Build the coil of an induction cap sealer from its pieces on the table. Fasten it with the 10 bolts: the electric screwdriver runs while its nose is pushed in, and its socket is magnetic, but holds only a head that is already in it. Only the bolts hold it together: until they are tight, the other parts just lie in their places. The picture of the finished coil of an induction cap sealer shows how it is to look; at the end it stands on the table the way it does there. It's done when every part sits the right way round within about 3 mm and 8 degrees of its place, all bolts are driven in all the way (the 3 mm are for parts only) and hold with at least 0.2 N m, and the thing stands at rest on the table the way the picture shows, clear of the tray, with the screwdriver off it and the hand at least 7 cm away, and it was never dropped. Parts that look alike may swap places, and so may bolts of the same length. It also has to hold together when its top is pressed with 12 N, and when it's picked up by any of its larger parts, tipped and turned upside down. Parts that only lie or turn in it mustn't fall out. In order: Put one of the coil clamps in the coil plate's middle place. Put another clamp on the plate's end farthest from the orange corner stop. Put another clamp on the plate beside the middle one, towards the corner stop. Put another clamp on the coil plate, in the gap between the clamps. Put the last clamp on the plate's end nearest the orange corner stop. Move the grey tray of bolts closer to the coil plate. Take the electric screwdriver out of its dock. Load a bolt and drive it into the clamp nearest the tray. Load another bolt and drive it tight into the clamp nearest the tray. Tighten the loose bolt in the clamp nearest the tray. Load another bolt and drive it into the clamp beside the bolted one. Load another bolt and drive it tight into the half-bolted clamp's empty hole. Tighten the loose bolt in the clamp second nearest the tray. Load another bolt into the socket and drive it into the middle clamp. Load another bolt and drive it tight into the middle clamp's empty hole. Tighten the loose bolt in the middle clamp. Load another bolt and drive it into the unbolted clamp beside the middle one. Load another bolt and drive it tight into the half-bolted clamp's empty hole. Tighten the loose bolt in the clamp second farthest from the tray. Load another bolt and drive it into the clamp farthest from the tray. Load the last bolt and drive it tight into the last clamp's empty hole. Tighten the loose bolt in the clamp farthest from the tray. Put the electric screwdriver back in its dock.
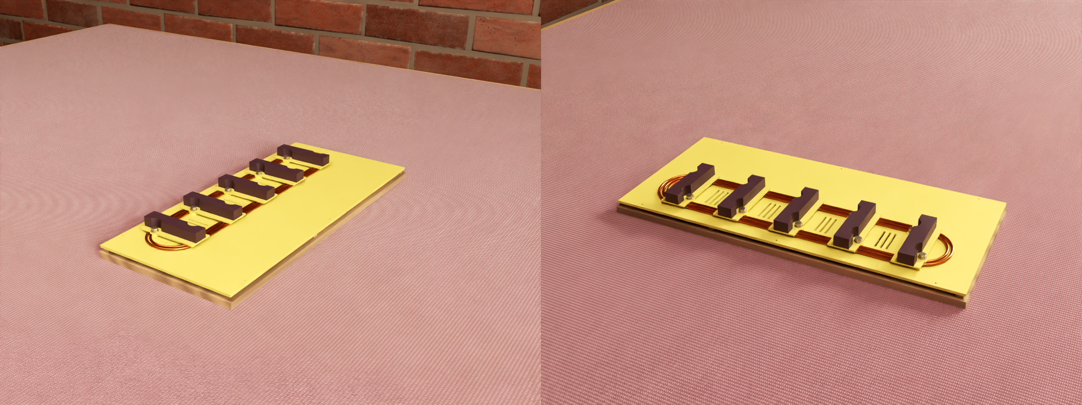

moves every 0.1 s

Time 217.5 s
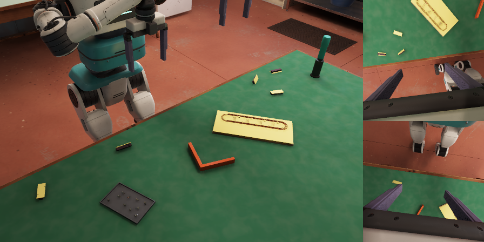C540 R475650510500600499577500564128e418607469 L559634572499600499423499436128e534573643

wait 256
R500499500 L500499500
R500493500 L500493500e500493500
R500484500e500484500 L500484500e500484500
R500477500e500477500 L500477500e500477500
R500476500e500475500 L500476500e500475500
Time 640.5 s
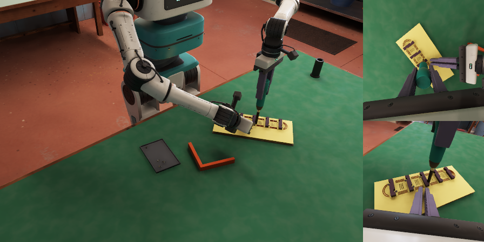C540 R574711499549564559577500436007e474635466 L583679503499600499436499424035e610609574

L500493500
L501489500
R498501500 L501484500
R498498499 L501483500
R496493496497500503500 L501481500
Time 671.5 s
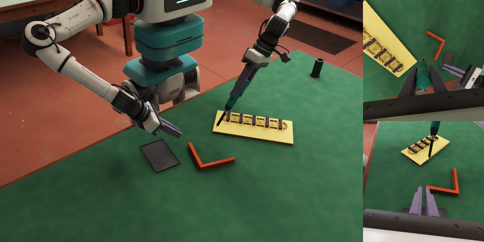C540 R507700473565572526537500407009e404609467 L557669489462591485443464426035e608615570

R540500516500497498500 L552497514505500485500
R541500515500496498500 L551497514506500485500e505480505
R540500516501496499500 L548497514505500486500
R539499517500497499500 L547498513505500486500
R539499517500497498500 L541502511504500488500
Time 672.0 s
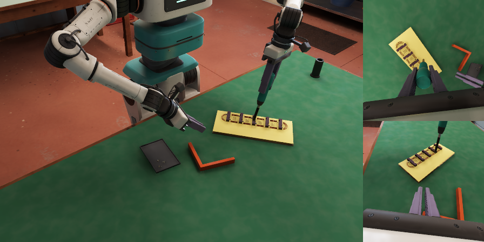C540 R529700482564570531543500410009e424610457 L585668497488599495436489424035e611606573

R540498515501497498500 L532505509503500490500
R540498515501497499500 L521508507502500493500
R541499516500496499500 L511509504
R541499517500496498500 L505508502501500499500
R541499517501497498500 L501506500
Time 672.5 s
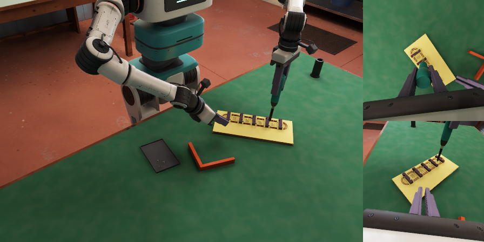C540 R549700490564568536549500413009e447613454 L595672500498600499436498424035e612605575

R541498516501497498500
R541499516500497499500 L499500500
R540500516500497499500
R539500515500497498500
R533504513501497499500 L500499500
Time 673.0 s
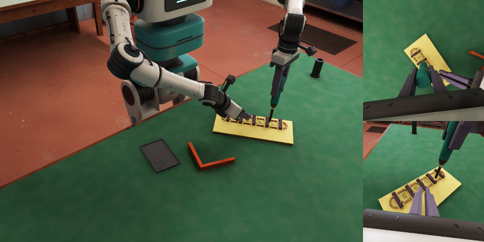C540 R574700500563566542555500417009e467619457 L595674500499600499435499424035e611606575

R526507510501498499500
R518510507500499499500
R511513505
R506513503
R502512501
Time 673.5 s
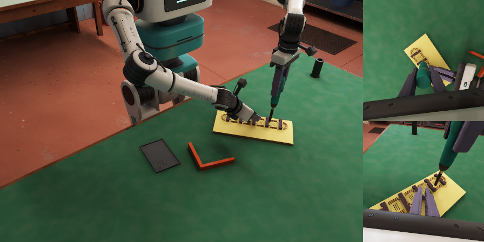C540 R583705504562565544557500418009e475627462 L595674500499600499435499424035e611606575

R501509500
R501506500
R500504500
R500504500
hold
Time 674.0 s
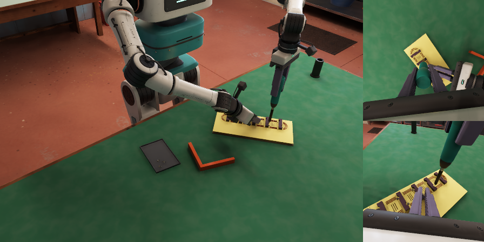C540 R584708504563564544557500418009e476630464 L595673500499600499435499424035e611606575

hold
hold
hold
hold
hold
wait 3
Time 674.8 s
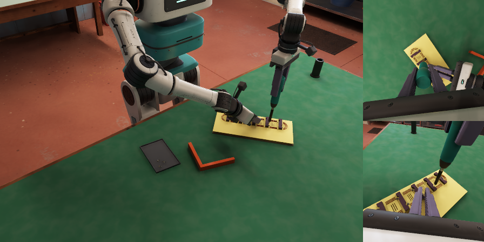C540 R584708504563564544557500418009e476630464 L595674500499600499435499424035e611606575

hold
hold
hold
hold
hold
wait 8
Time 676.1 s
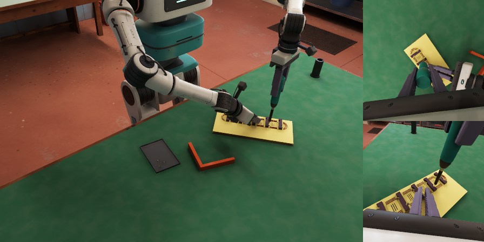C540 R584708504563564544557500418009e476630464 L595674500499600499435499424035e611606575

L501501500
L502503500
L502505500
L501506500
L500505500
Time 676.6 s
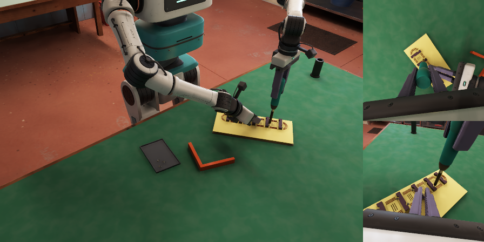C540 R584708504563564544557500418009e476630464 L596676501499600500435499424035e611607575

L500504499
L500503499
L501502500
L501501500
L500501500
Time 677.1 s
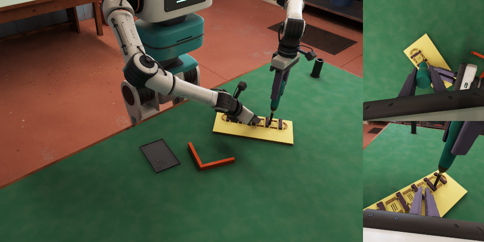C540 R584708504563564544557500418009e476630464 L596678500499600499435499424035e611608575

hold
hold
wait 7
L501500500
hold
L500501501
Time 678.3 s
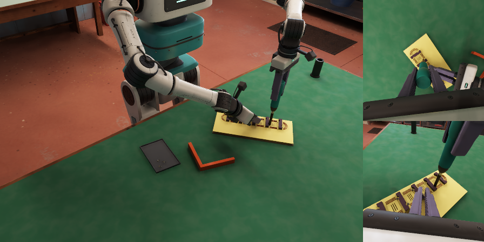C540 R584708504563564544557500418009e476630464 L596678500499600499435499424035e611608575

L499501501
L499501502
L499501502500500500500
hold
hold
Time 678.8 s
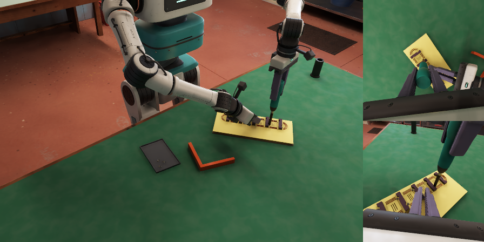C540 R584708504563564544557500418009e476630464 L596678501499600498436498424035e612608576

L500500501
L501500500
L501501499
L501501499
hold
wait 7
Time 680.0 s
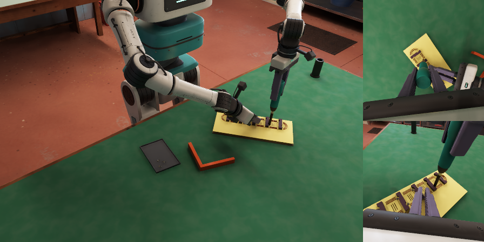C540 R584708504563564544557500418009e476630464 L596678501499600499435498424035e611608575

L501502499
L501503500
L500504500
L500505500
L501505500
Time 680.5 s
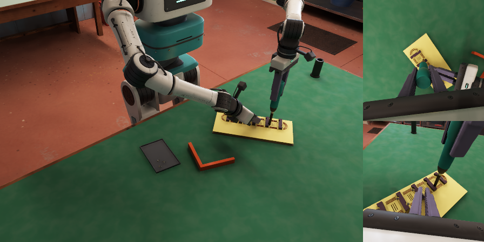C540 R584708504563564544557500418009e476630464 L596679501499600499436498424035e611608575

L501505500
hold
hold
hold
hold
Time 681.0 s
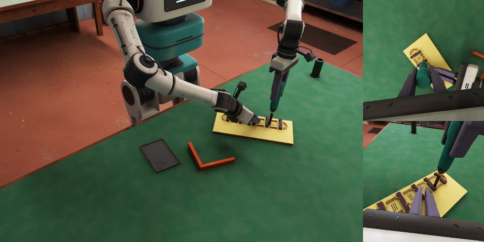C540 R584708504563564544557500418009e476630464 L596679501499600499435498424035e611609575

hold
hold
hold
hold
L501502500
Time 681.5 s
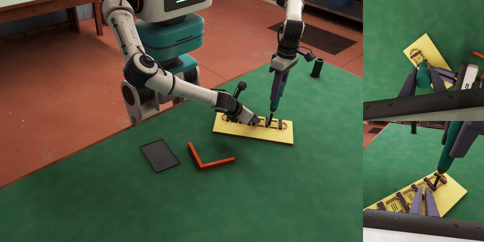C540 R584708504563564544557500418009e476630464 L596679501499600499436498424035e611609575

L501501500
L501500500
hold
L501500500
hold
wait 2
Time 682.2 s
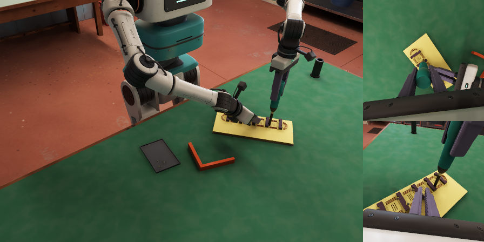C540 R584708504563564544557500418009e476630464 L596679501499600499435498424035e611608575

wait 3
L500500500
L500498500
L501496500
L502494500
R498504500 L502491500
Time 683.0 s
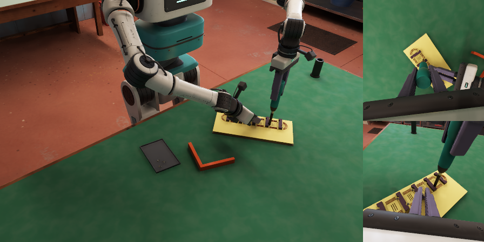C540 R584708504563564544557500418009e476630464 L596678501499600499436498424035e612608575

L500491500
L499492499
L500492499
L500493499
hold
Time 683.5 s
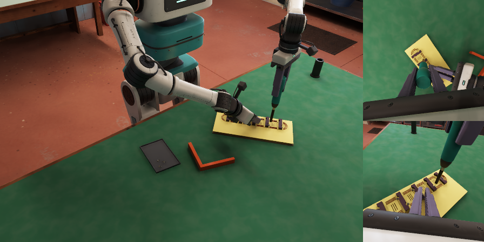C540 R584708504563564544557500418009e476630464 L596674501499600499436499424035e612606575

L500498500
hold
hold
hold
hold
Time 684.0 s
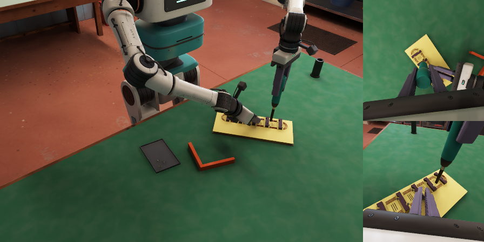C540 R584708504563564544557500418009e476630464 L596673501499600499435499424035e612606575

hold
hold
hold
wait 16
L500497499
R499503499 L500493499
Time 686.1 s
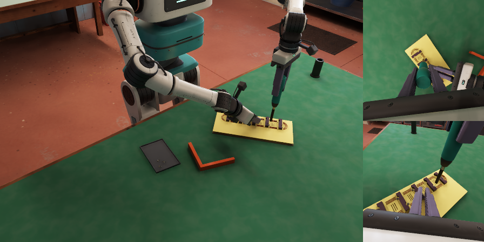C540 R584708504563564544557500418009e476630464 L596673501499600499436499424035e612606575

R498500498499499502500 L500489499
R496496497498499503500 L500488500
R492491495495500507500e512463492 L500488500
R487485492492500511500 L500489500
R478485487489498516500 L500492500
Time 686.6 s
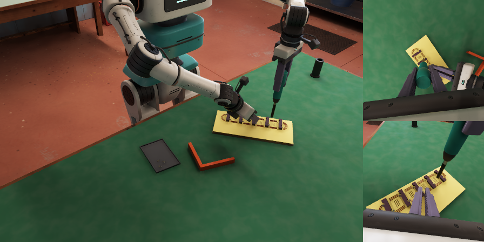C540 R580704502556573539557500418009e480616461 L596667500499600499435499424035e612603575

R469488481486496520497
R464491477485492519500 L496499499500500501500
R460495477486489517500 L491500497499500503500
R456500477488486515505 L482501494497500507500
R455503476489484512497e488494495 L471501492496500510500
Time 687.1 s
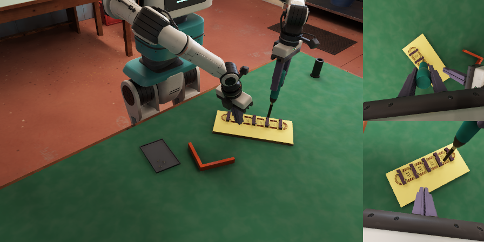C540 R561700490525594523570499428001e484593462 L592667499494600497436494424035e611604575

R454505474489483511500e481502491 L462502490496500513500e499509499
R454505472489482510500e480504490 L453502486494500517500
R454505472488482509500e479502491 L450502485493500519500e497517499
R455505471487483508500e476505492 L450503485493500519500
R457503470487483507500e473507492 L450502485494500519500e495524497
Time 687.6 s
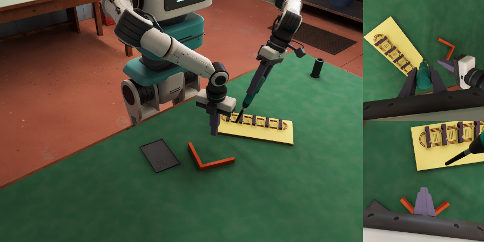C540 R536703475503600506589500455000e472594457 L568669492464592486442466426035e610613574

R458501470487483506500e472506492 L449499485494500519500
R458502470486484506500e472504493 L451499486493500518500
R458503471486484505500e469507495 L455501489494500517500
R460502471486483503500e463509496 L464501490495500514500
R460503472486483503500e459512497 L474502493497500510500
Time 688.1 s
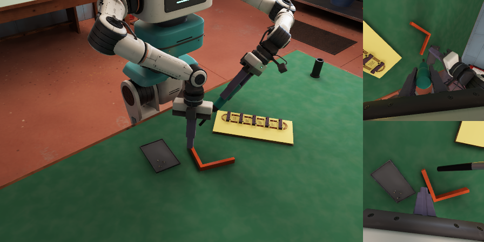C540 R513704458497598480599500486000e454598453 L543669484437574477457442431035e606625572

R461502472486484502500e455515500 L485498496498500506500
R462505473487486501500e451518504 L493500499
R466507475489489500500 L498500500e499501501
R472507478492492500500e463511508
R479509485495495500500 Le499496502
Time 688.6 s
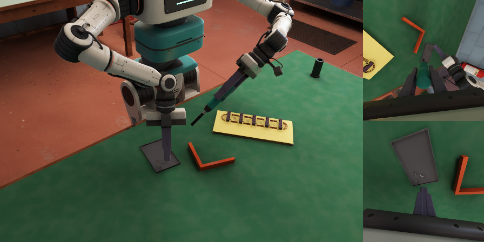C540 R494707444504591459600500510000e430604455 L539668483433570476460438432035e605627571

R485511490e483510506 L500502501500500501500
R494505494499499500500
hold
R500500500
hold
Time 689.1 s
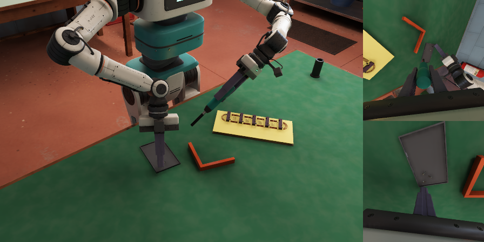C540 R490710441505590458599501512000e425607457 L539669483433570476460438432035e605627572

hold
hold
hold
R500500500
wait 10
R500502500
R499504501
R499506501
R499508501
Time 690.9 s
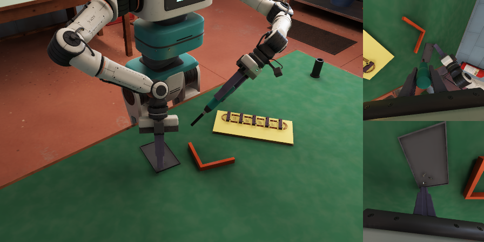C540 R489712441505590458599501512000e426608456 L539669483433570476460438432035e605627572

R499508501
R500506502
R500504503
R499503504
R499501504
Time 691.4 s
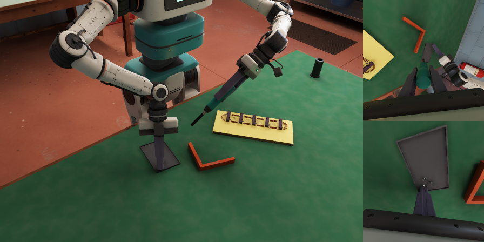C540 R489714443505590458599501512000e427610456 L539669483433570476460438432035e605627572

R499499503
R500496501501500500500
R500493498503500500514
R499492498509500501509
R498491498515500502500
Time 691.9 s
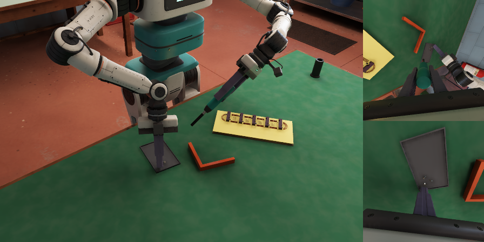C540 R489711443503594466599501512008e425607457 L539669483433570476460438432035e605627572

R499492498516500502500
R500495499514500501500
R500498499508500501500
hold
L500499500
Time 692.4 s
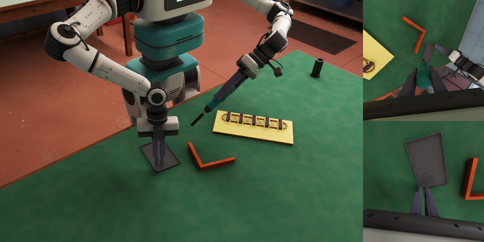C540 R489710442502598482599501512008e424604457 L539669483433570476460438432035e605627572

R500499501500500500500
hold
R500500500
hold
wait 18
R500500500499498500497
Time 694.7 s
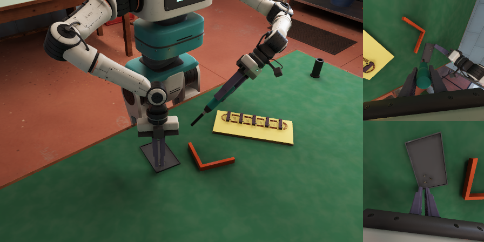C540 R489709442502598482599501513008e424604457 L539669483433570476460438432035e605627572

R500500500497495499500
R502501501494491499500 L500500500
R503501501491486498507
R504500501489483497500e487507505
R504500502488482496500
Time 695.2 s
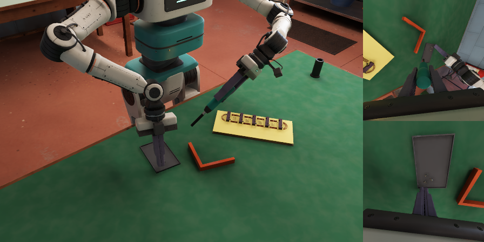C540 R490710443509595471595501532000e420605458 L539669483433570476460438432035e605627572

R504500502490484496500
R504499501493488496497
R501500501496493498497
hold
R500500500
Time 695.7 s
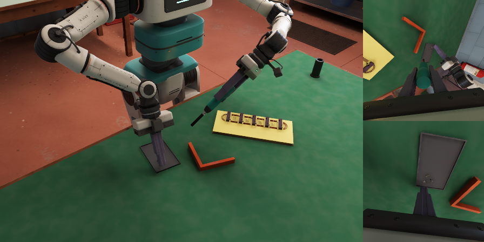C540 R491710443520591463587501549000e415607460 L539669483433570476460438432035e605628572

hold
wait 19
R500501500
R500504500
R500507500
R500509500
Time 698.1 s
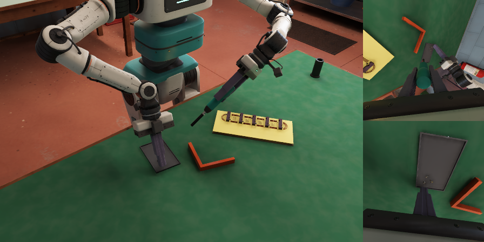C540 R491712443520591463587501549000e416608460 L539669483433570476460438432035e605628572

R500508500
R500507501
R499504502
R498501503
R497500504
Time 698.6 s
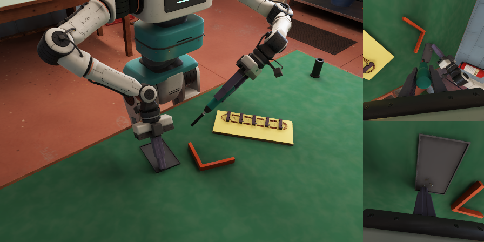C540 R490714444520591463587501549000e417609460 L539669483433570476460438432035e605628572

R498500503
R499498502
R500495500501500500500
R501492499505500502509
R500490499511500506500
